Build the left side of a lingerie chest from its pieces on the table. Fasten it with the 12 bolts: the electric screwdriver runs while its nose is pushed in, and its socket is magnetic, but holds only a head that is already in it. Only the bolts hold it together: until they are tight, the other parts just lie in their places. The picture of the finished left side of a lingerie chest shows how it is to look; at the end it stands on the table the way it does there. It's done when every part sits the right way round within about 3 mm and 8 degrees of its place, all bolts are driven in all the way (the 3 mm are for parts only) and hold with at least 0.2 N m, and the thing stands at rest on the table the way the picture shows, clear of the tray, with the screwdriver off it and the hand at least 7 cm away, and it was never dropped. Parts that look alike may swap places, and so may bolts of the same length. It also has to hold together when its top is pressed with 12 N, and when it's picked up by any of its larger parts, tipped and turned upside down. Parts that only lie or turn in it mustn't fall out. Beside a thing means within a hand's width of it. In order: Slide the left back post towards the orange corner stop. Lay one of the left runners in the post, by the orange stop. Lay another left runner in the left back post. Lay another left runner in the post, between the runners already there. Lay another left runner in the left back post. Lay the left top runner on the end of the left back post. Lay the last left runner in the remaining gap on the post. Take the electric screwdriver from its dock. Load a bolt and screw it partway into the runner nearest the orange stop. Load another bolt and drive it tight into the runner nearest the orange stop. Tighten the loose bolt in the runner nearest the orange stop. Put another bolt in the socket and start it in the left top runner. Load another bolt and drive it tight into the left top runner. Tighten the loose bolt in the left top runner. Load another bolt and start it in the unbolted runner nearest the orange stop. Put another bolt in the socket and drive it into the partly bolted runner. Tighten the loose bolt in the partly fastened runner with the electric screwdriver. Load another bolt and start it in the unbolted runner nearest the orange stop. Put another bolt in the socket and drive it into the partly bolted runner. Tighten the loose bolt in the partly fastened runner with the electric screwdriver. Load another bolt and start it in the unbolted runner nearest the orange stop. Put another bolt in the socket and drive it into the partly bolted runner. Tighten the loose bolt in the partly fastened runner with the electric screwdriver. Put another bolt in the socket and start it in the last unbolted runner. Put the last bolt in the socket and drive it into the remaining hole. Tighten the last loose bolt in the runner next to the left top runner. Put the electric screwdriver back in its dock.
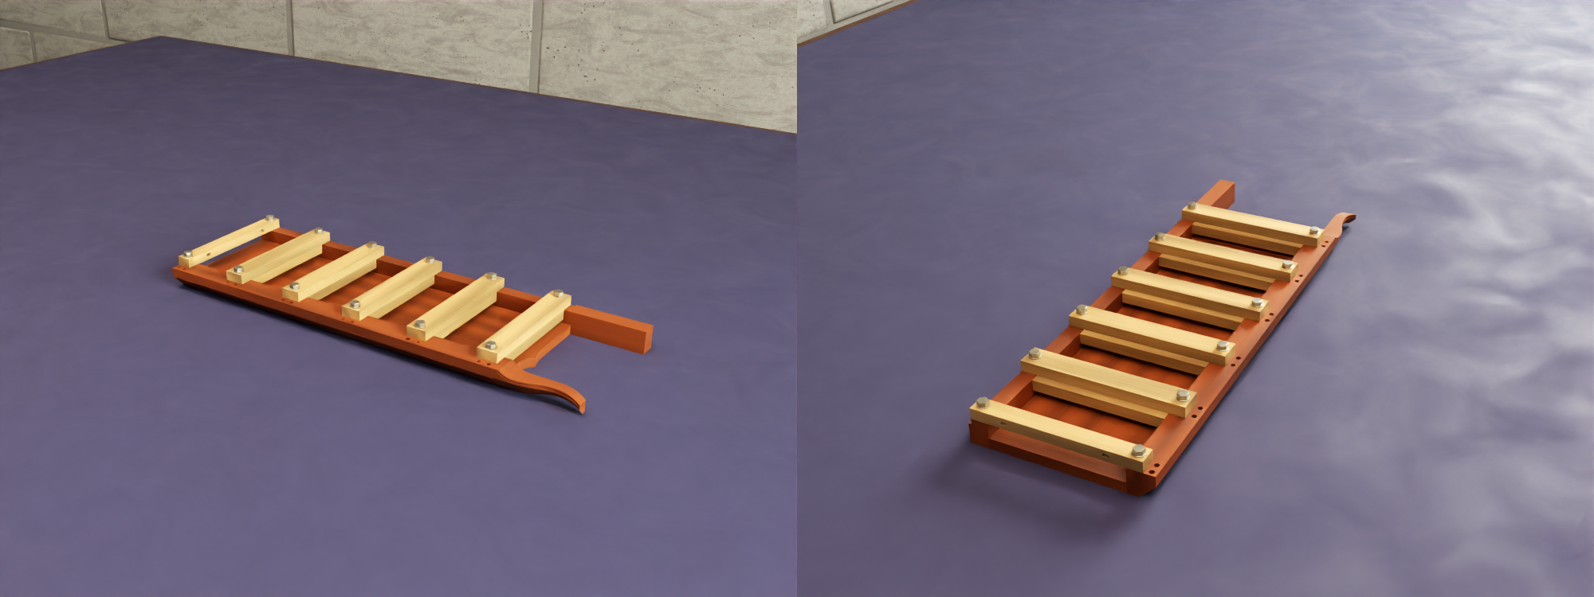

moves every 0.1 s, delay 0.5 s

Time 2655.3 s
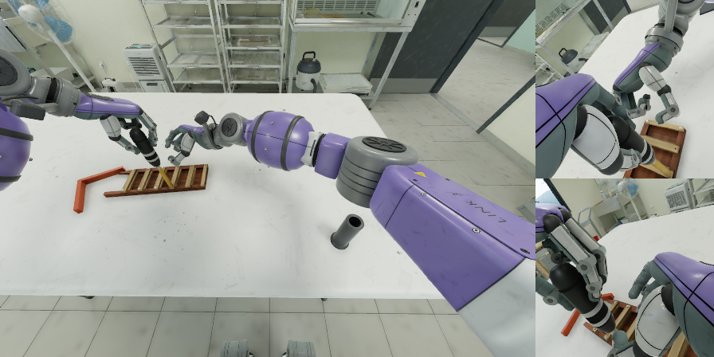C551 R428586340423549458453501588029t516516607i516577608m506544574r490540566e539555298 L424574338506600501437504422022t515475625i524438625m506439626r490457556e391565259 E500550

Rt500493502i499506503m500500502r500500502
R500500500500500501500t499498500i500497501m500500502r500500502 L500501500
R500500500t500506498i502489497m500500499r500500499
Rt502518494i504479491m500500497
Rm500500497r500500497
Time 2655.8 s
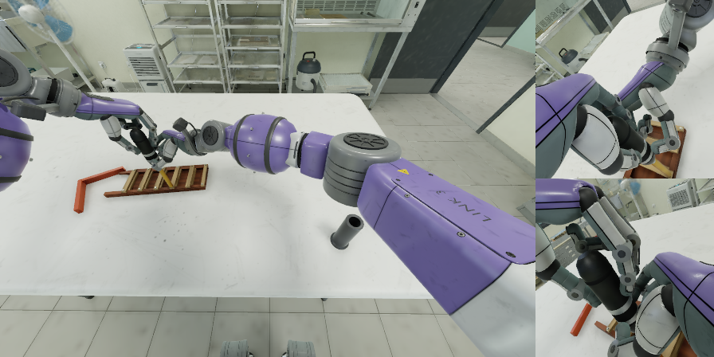C551 R422586336423549458453501588014t517527605i518568605m506544572r490541563e535553298 L424574338506600501437504422022t515475625i524438625m506439626r490457556e391565259 E500550

Rt502519492i504480490m500500497r500500497
Rm500500497 Lt501477493m500511495
Rm500500497r500500497
Ri504479489m500500497r500501497
Rm500500497
